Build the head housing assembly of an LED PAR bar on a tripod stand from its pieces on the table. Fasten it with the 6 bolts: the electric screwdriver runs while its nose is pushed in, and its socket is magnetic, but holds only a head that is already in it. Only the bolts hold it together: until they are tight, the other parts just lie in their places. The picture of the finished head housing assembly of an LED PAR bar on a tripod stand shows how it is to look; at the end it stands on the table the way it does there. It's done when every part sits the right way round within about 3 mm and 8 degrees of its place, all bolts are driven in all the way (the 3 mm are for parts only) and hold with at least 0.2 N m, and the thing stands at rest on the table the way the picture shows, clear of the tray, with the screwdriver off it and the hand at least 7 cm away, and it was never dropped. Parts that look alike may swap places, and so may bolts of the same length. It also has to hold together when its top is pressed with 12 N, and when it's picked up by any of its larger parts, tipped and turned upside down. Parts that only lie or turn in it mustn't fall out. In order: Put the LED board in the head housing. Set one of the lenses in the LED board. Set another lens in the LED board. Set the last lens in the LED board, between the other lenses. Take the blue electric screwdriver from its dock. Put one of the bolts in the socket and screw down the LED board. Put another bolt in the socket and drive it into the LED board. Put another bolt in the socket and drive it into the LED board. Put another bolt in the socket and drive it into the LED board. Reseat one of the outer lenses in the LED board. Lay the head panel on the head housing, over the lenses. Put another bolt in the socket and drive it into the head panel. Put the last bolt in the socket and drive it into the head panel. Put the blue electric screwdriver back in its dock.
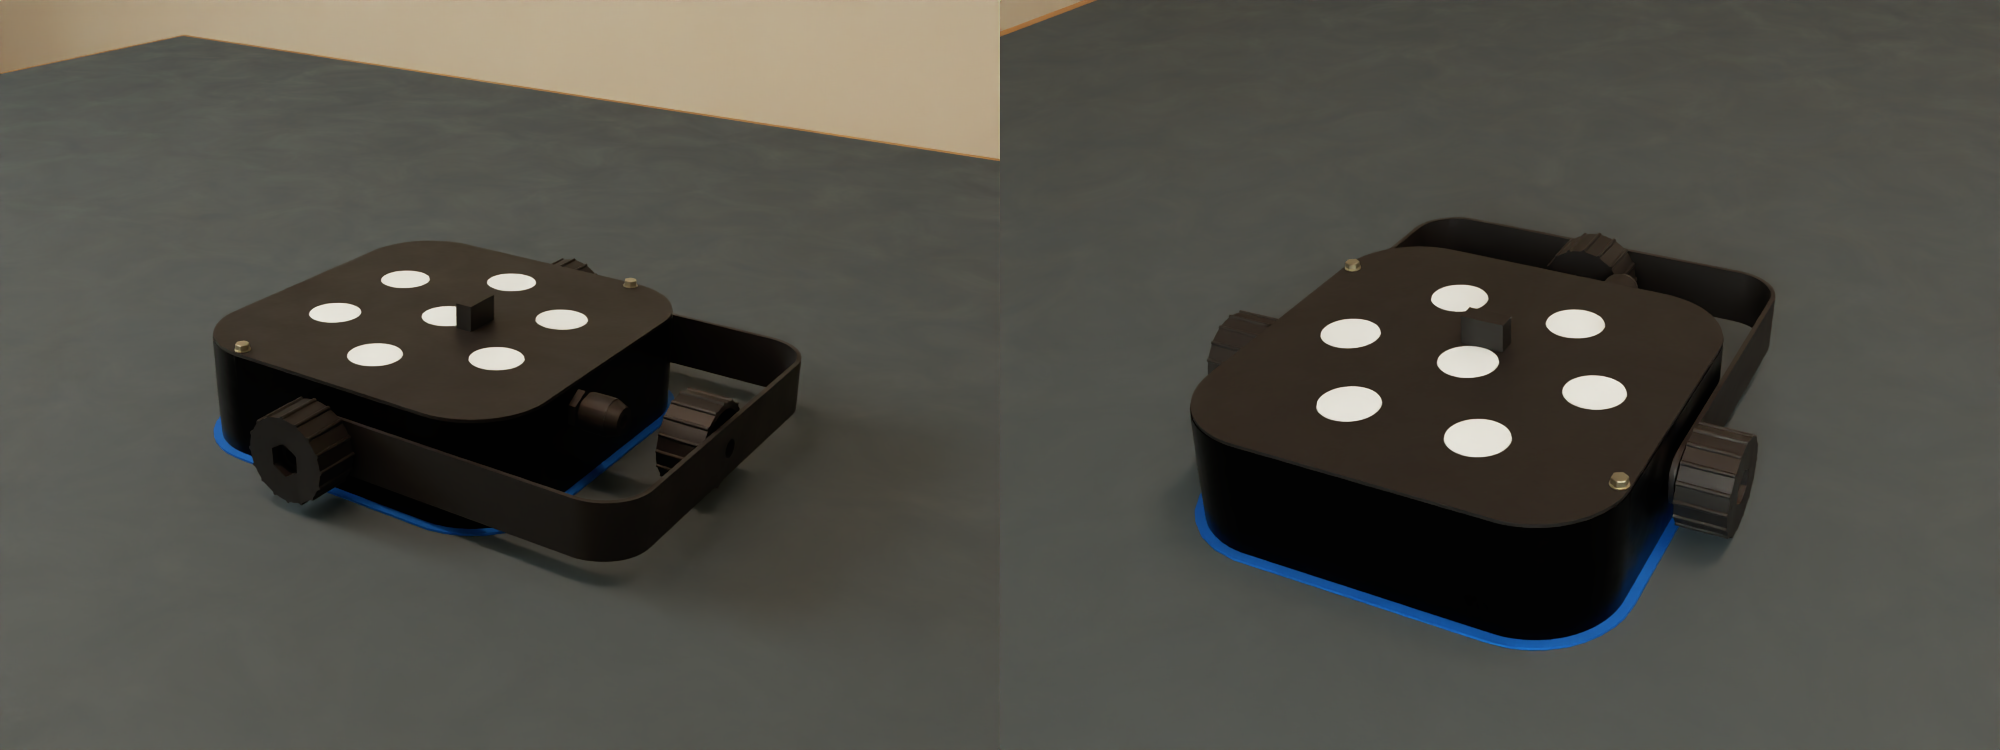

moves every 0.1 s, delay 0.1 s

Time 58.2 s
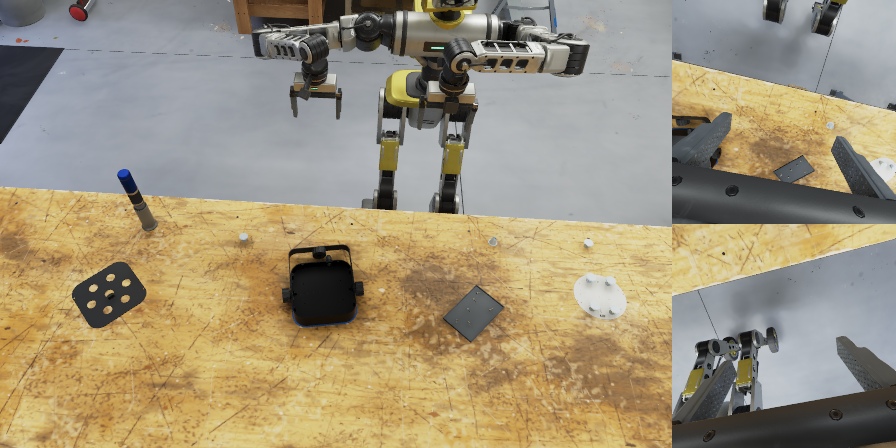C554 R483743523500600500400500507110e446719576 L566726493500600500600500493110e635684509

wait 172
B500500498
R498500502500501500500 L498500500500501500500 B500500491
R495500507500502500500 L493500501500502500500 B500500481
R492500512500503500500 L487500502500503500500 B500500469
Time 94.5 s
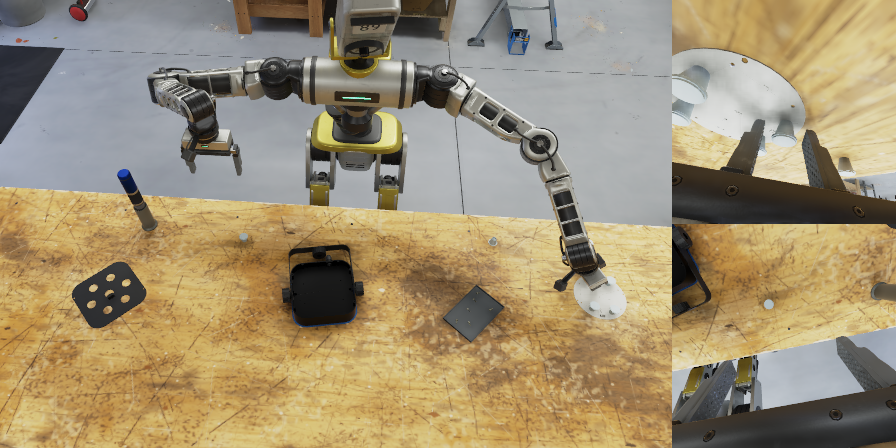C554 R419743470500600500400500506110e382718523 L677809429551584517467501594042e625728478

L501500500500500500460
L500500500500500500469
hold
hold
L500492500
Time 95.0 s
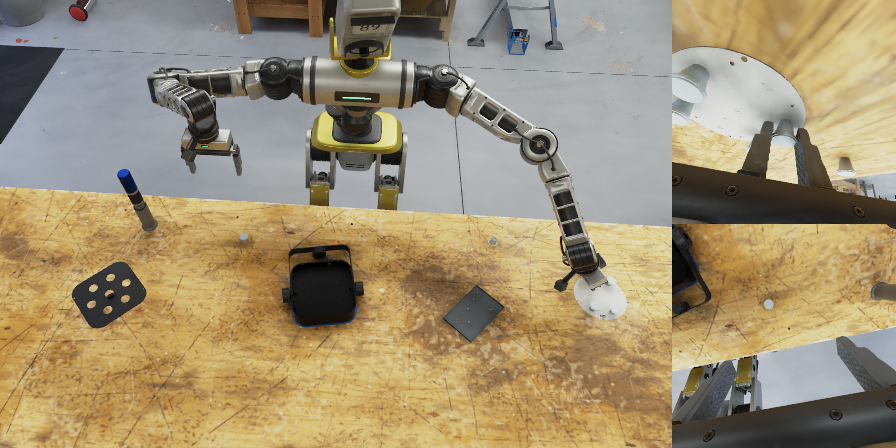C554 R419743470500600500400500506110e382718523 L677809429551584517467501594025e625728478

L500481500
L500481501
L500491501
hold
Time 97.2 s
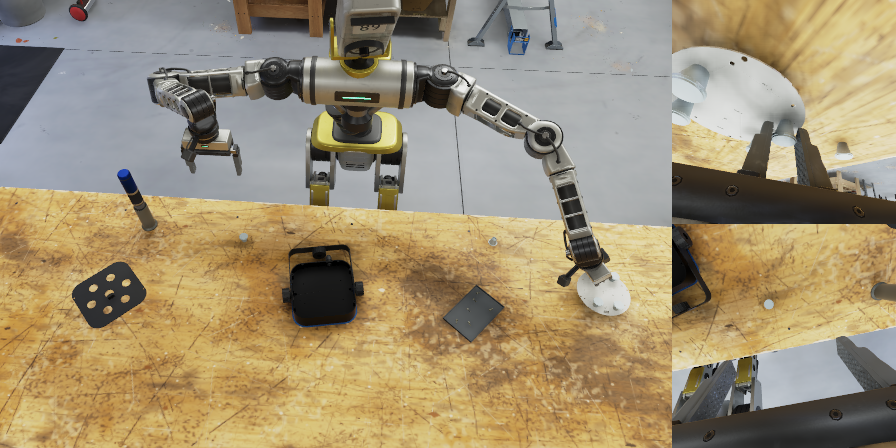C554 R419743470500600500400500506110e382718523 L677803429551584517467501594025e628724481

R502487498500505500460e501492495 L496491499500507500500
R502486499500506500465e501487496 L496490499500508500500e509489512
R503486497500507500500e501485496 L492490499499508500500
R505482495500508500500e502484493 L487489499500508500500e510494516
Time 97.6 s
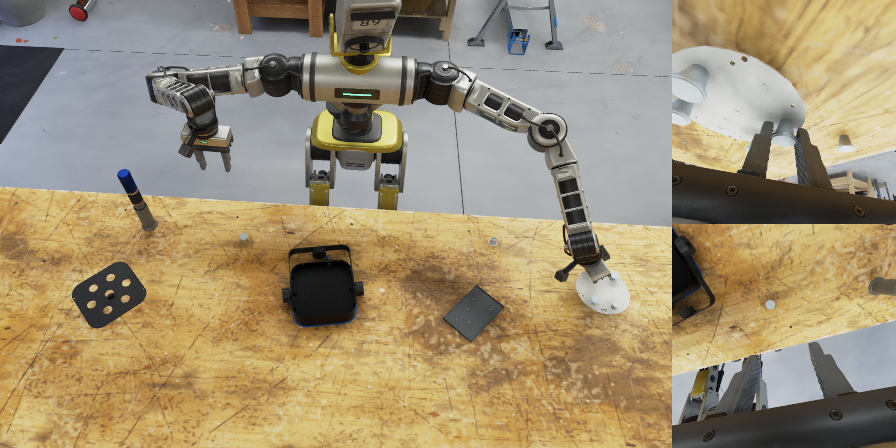C554 R420739469500600500401500512042e382715522 L676799429553584513475501597025e630720484

R506482495500508500500e503482492 L485489499500508500500
R506484495500508500500e504485492 L485491499500509500500
R508498493500510500500 L478488497500511500500
R510519491500514500500 L468486497500515500500
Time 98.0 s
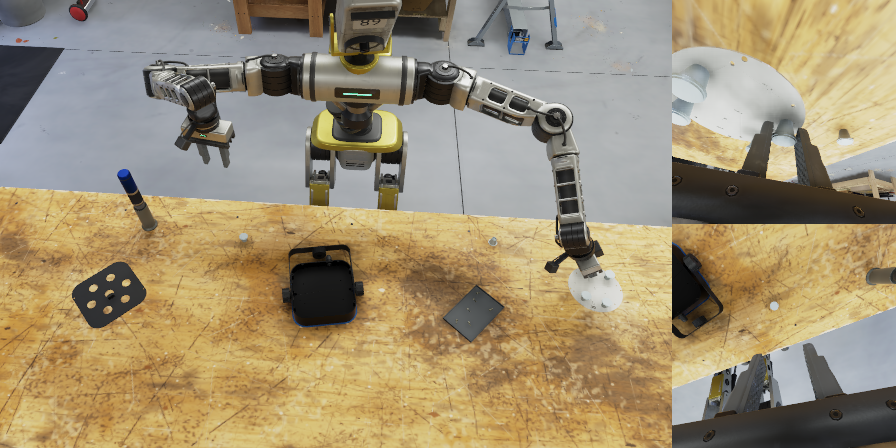C554 R422732467500600500403500524043e383709518 L670795428554584506488501599025e634718490

R510538491500516500500 L461487496500518500500
R506549494500516500500 L459491496501519500500
R504551496499516500500 L459492494501519500500
R504551497499516500500 L459493494500518500500
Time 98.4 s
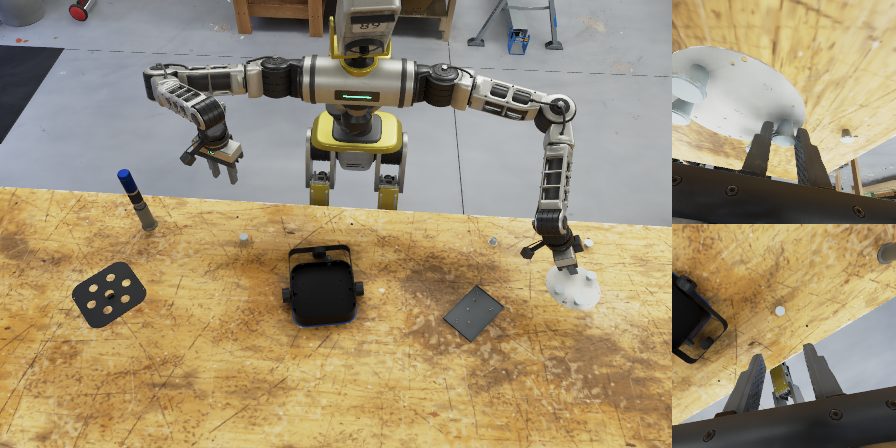C554 R426746464500600501411500545043e383711518 L654790427554584492513501599025e637717497

R503551498500516500500 L458494494500518500500
R502552499500516500500 L458495494500519501500
R501552500499516500500 L458496494500519501500e499496498
R501552500499516500500 L458496495500519500500
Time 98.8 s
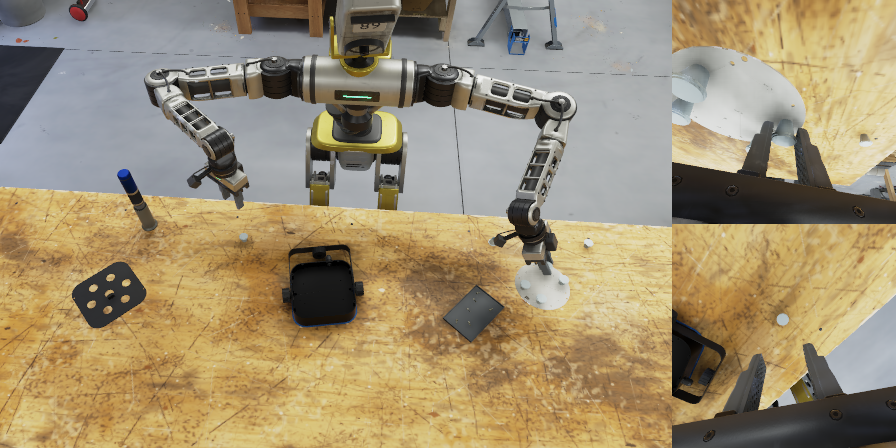C554 R428771463500600501426499568043e383716519 L634786424548584476544501590025e637716498

R501551500499516500500 L456497494500519500500
R500549500500516500500 L455499494500519500500
R500541499500516499500 L456498494500518500500e495496487
R500533500499514500500 L456497494500518500500
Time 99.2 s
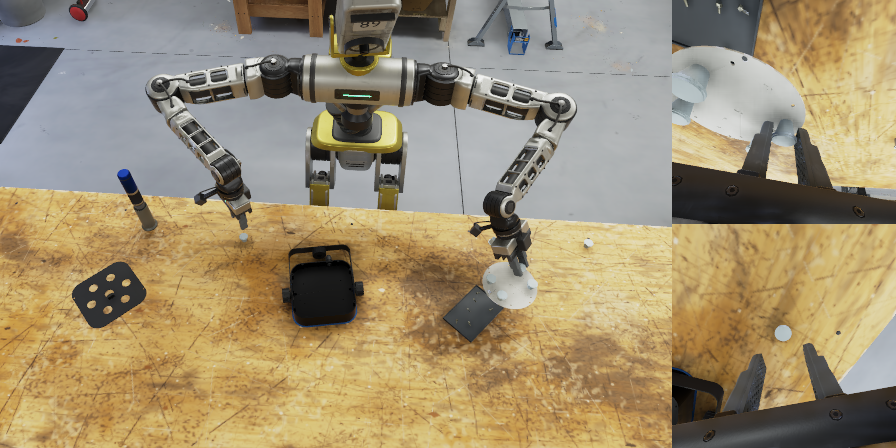C554 R428793463500600501445499583043e383720516 L615785421540584463567501574025e635715494

R500525500499510500500 L456497493500519501500
R500519500500505500500 L456499493501519501500
R500511500500502500500e500500495 L455499493500519500500e489496481
L454499493500519500500
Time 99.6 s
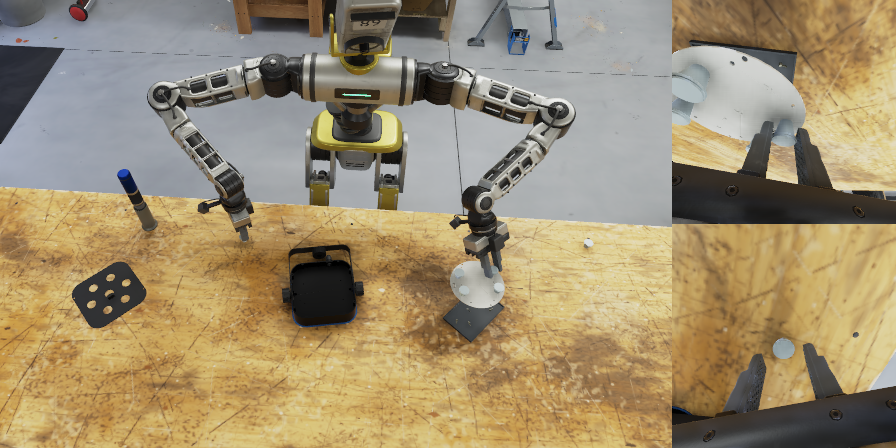C554 R428803463500600501456500590043e384721513 L596784418528584454585501552025e632714486

L454498493500519500500
L454499493500518501500
R500501500 L453500493500519501500e483496478
L453500493500519500500
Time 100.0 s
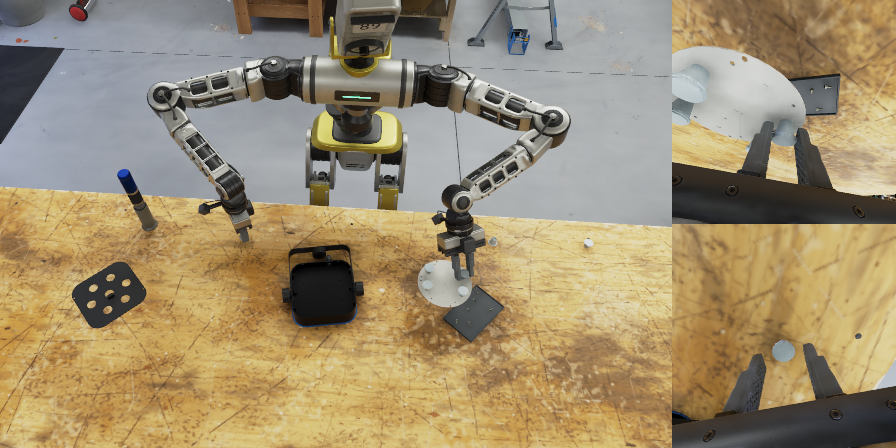C554 R428803463500600500456500590043e384721513 L578784415516584448595500530025e627714480

L453501493500519500500
L453502493500519500500
L452502493500519501500
L452502493500518501500e475498480
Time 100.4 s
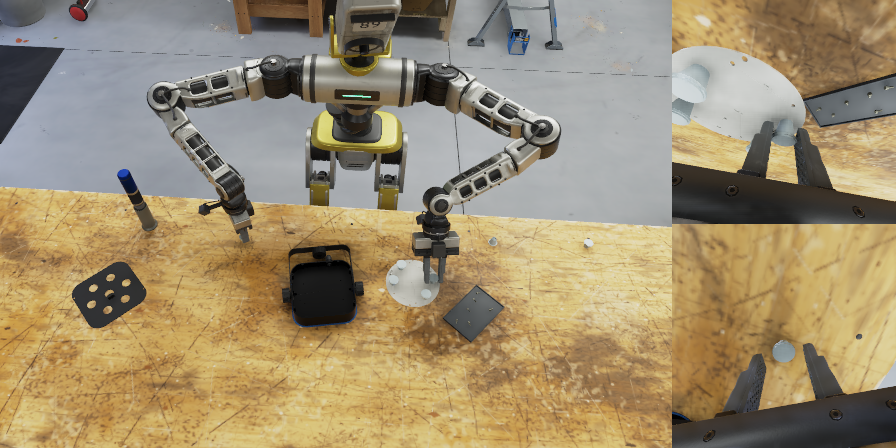C554 R428804463500600500456500590043e384721513 L558785412501584446600500501025e619713470

Re499503501 L452502494500518500500
L452502494500519500500
L452502493500519501500
L452504494500519501500
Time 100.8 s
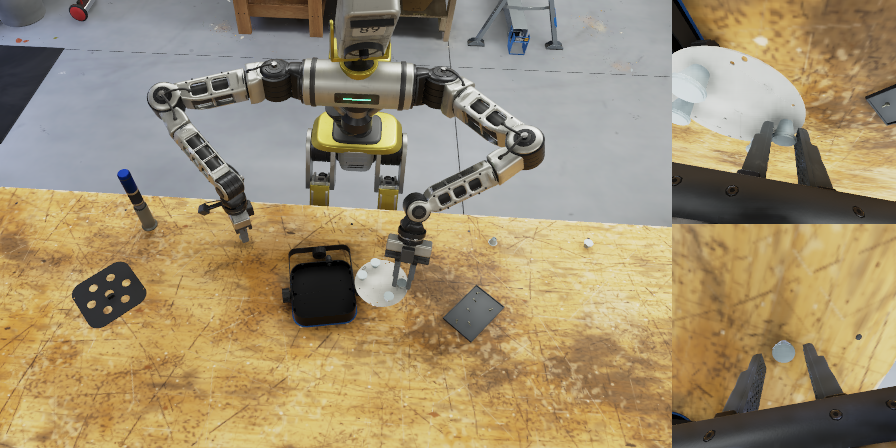C554 R428803463500600500456500590043e384721513 L537786409486584448596500474025e607712461

L451505495500519500500
L451506496500519500500
L452507496500519500500
L454507495500519501500
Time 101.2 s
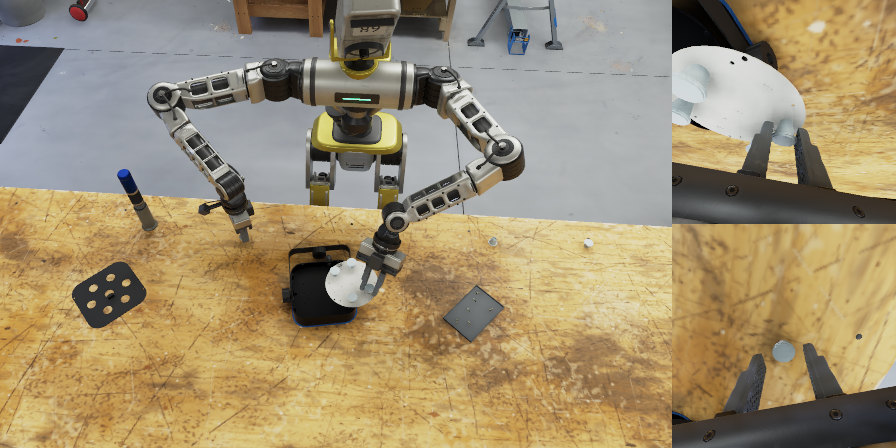C554 R428804463500600500456500590043e384721513 L513788406470585456583501444025e590714453

L460509496500518501500e470505492
L467512497500518500500
L478514498500515500500
L489516500500510501500
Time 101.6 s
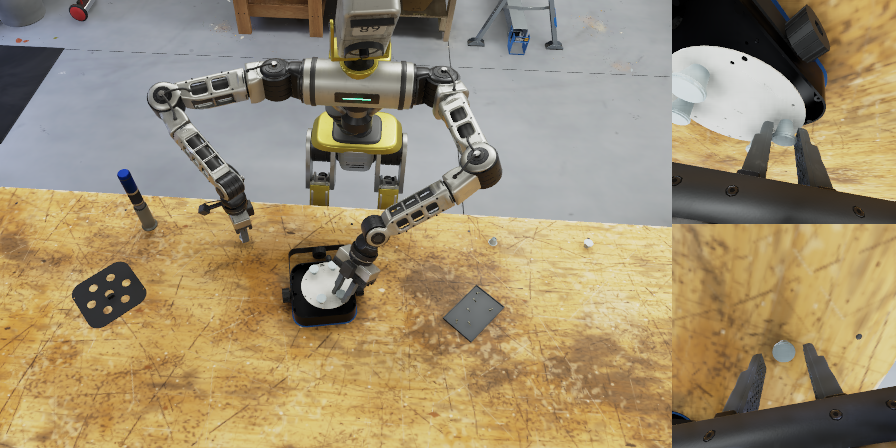C554 R428804463500600500456500590043e384721513 L496793404459585466565501424025e579718450

L497516500499505501500
L499514500500502500500
L500509500
hold
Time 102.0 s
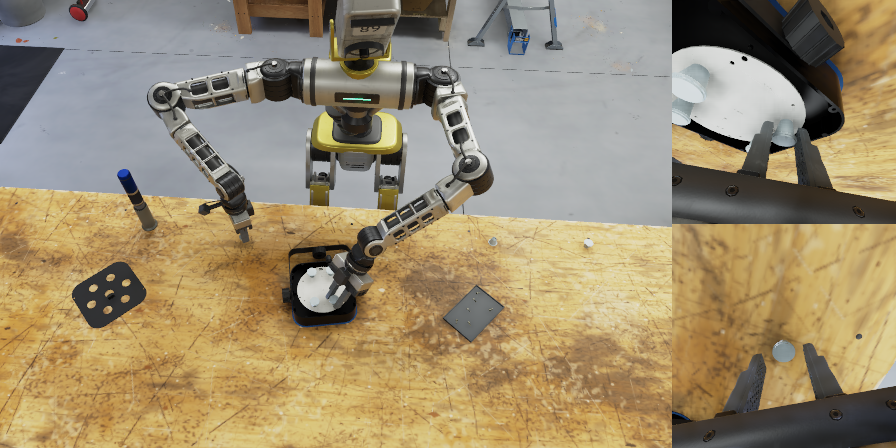C554 R428804463500600500456500590043e384721513 L495799404456584469559501420025e578722450

hold
hold
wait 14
L500502500
L500503500
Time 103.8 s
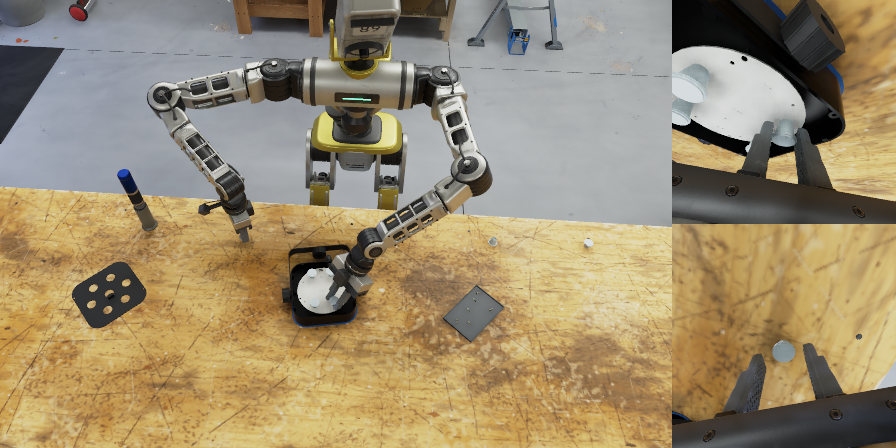C554 R428804463500600500456500590043e384721513 L495800404456584469560501420025e578722450

L500504500
L500504500
L500504501
L500503501
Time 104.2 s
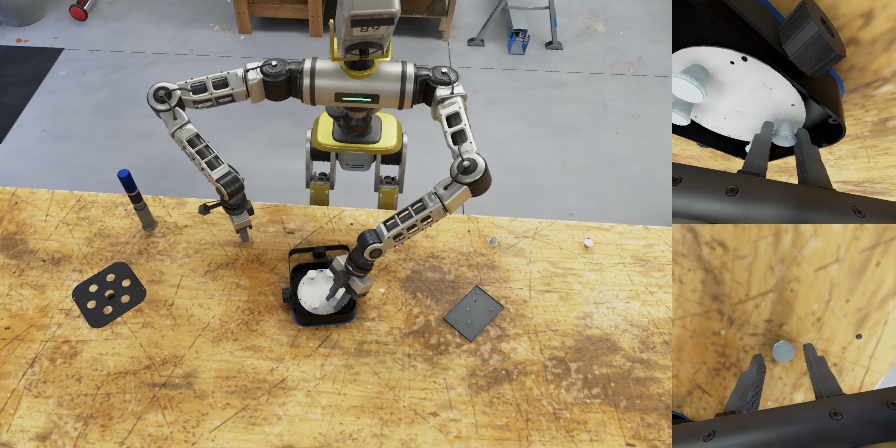C554 R428804463500600500456500590043e384721513 L495801404456584469560501420025e577723450

L500502500
hold
hold
hold
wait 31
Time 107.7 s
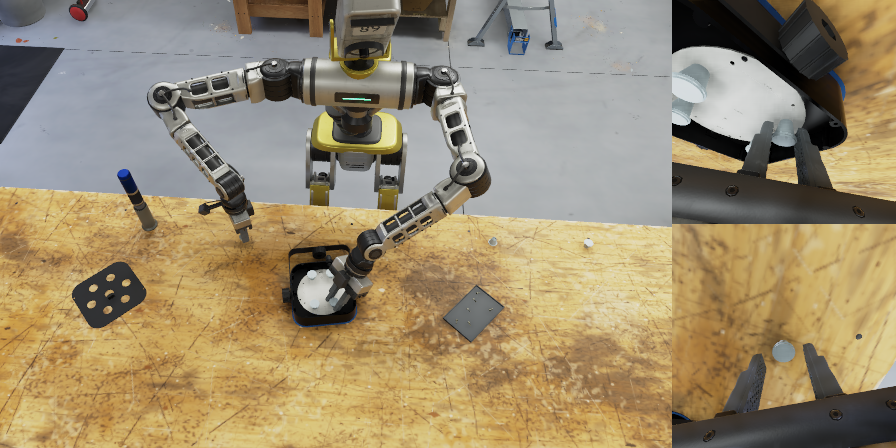C554 R428804463500600500456500590043e384721513 L495802404456584469559501420025e577724450

hold
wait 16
L500501500500500500515
hold
hold
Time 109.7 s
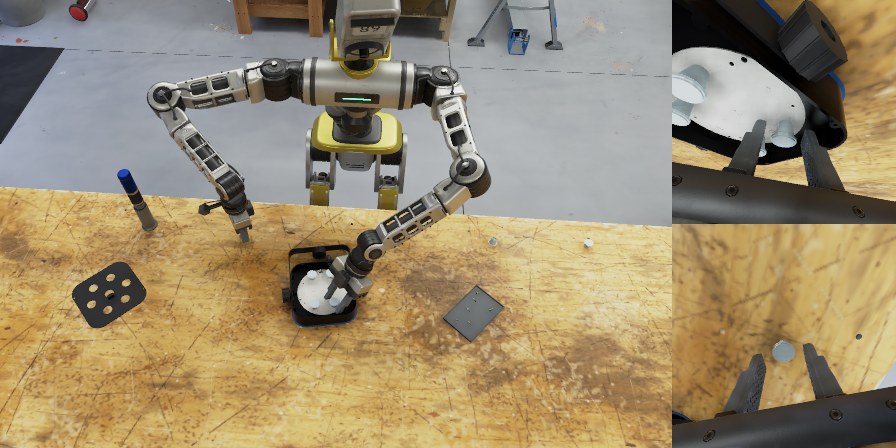C554 R428804463500600500456500590043e384721513 L495802404456584469559501420040e577724450

hold
R500502500 L500498500
R500510500 L500492500
R500516500 L500485501500499500500
R500513500 L501482504501496501500
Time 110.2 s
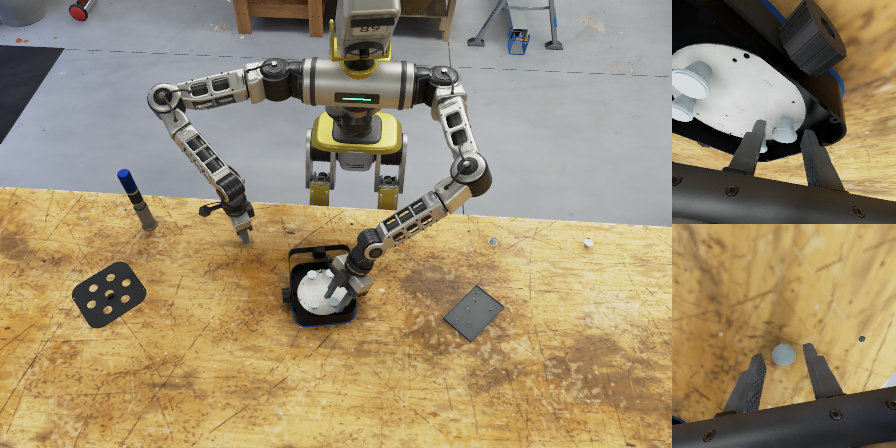C554 R428806463500600500456500590043e384722512 L495800404456584469560501420040e577723450

R500507500500500500460 L504482509501492502500
R501503500500500500460 L510484516502488503500
R501501500500500500460 L517487521503484504500
L523490523504482504500
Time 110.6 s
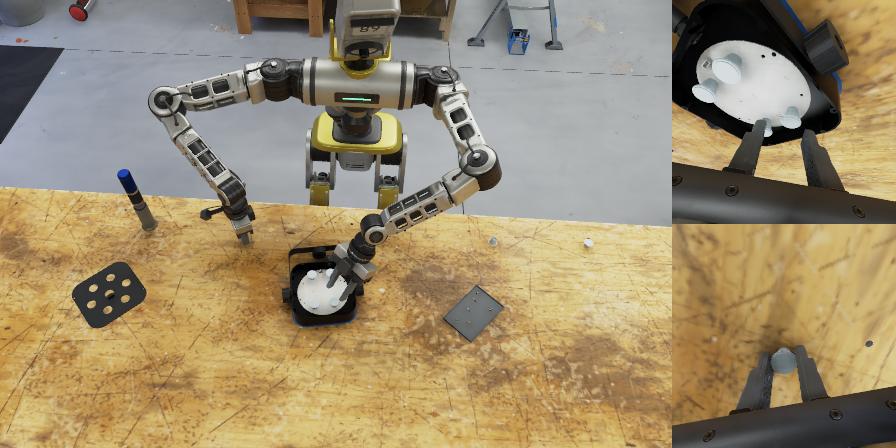C554 R428809463500600500456500590025e385723511 L499792411459583464573506431040e585717451

L527491523504482504500
L530492521503482505500
L531494520503482505505
L532495519504482504500
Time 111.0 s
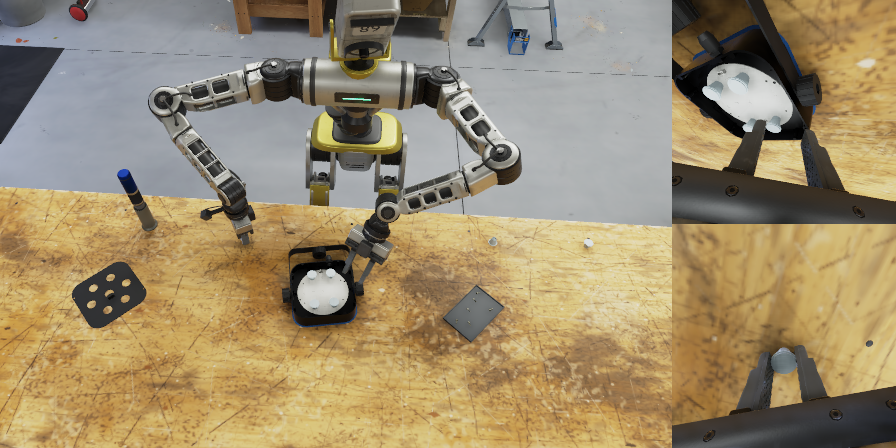C554 R428809463500600500456500590025e385723511 L510789419463583458586513451040e595717454

R500499500 L532495518504482504497
R500493500 L533496517504482504500
R500485499 L534497516504482504500
R502476498 L534497516504483504500
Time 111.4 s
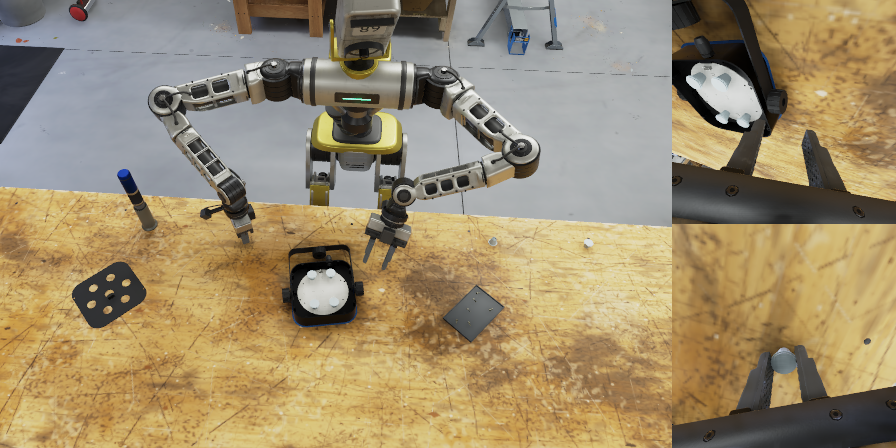C554 R428807463500600500456500590025e384722511 L524786427470583453595521477042e608719461

R506470494 L534497515503483504500
R513466486 L534497515503482504500e525499522
R521467477e507492475 L535498514504482504500
R528473470 L536499513504482504500
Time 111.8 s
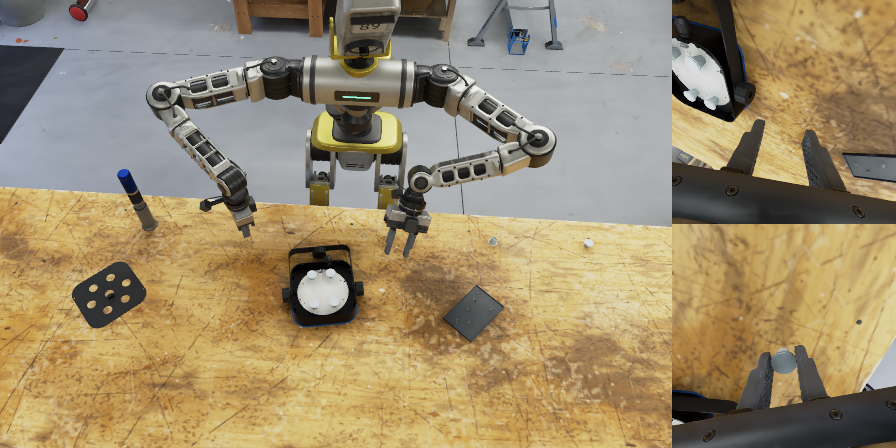C554 R434792457500600500456500590025e386718507 L541785435478584450595529507042e622720473

R533481467 L536500513503482504500
R535485464 L535497513503482504500
R536490463 L536499513504483504500
R536494462e530496458 L536499512504483504500
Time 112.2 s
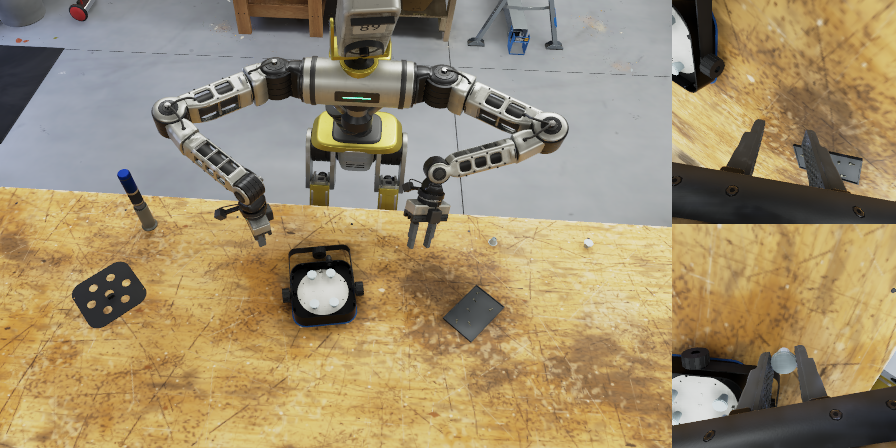C554 R449785442500600501456499590025e395717488 L557784441486585450588534533042e632720487

R536499463 L536499512503482504500
R536503463 L536499512503482504500
R536506463 L537501511504482504500
R534510464 L537500510504482505500e512501541
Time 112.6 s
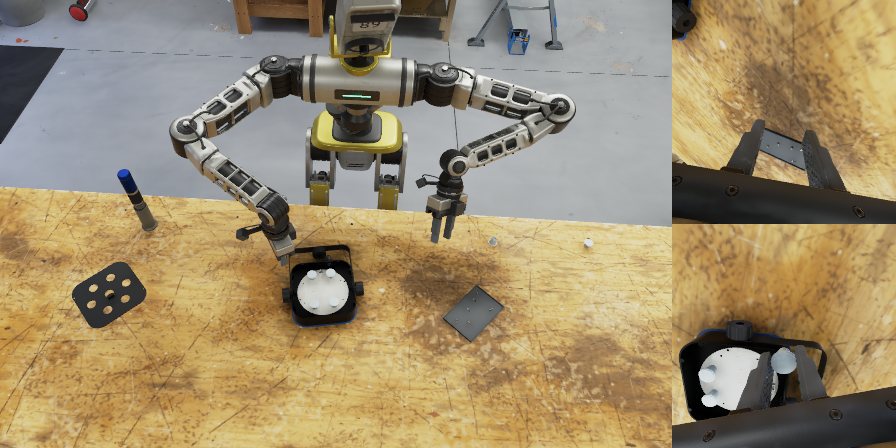C554 R465786426500600501456499590025e411718472 L573784446494587451573537557042e639718503

R530515467e537508476 L537500510503482504500
R523518475 L536499511503483504500e506502541
R515519483 L536499512503483504500
R506521493 L536500512503482504500
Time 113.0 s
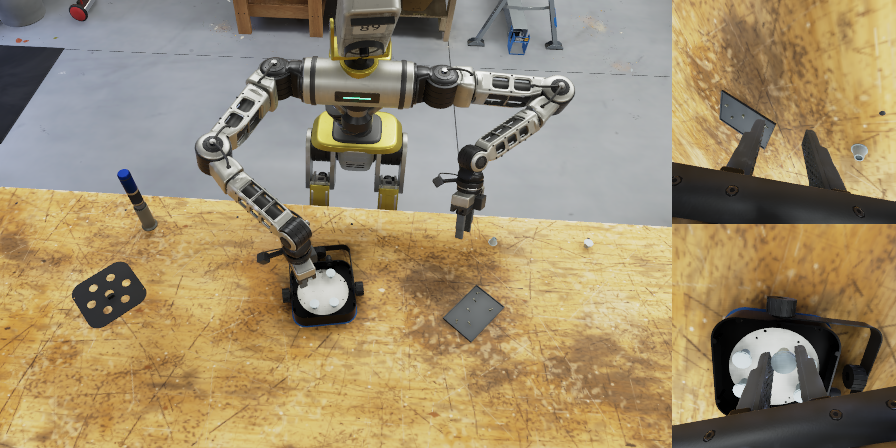C554 R475793415500600501456499590025e425723464 L588784451501589455553538576042e642719521

R501518497 L536500510503482504500
R499516499 L537501509504482504500e498502531
R499512500e501503500 L537501509504482504500
R500507501 L537501509503482504500e496502526
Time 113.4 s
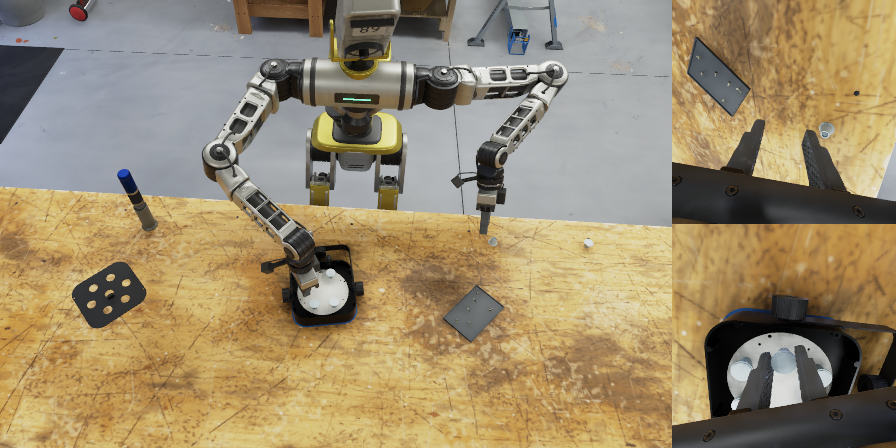C554 R476800414500600500456500590025e426726463 L604784455506592461528536589042e641719535

R500501500 L537501509503482504500
L537502509504483504500
L537502508504483504500
L537503508503482504500e497503512
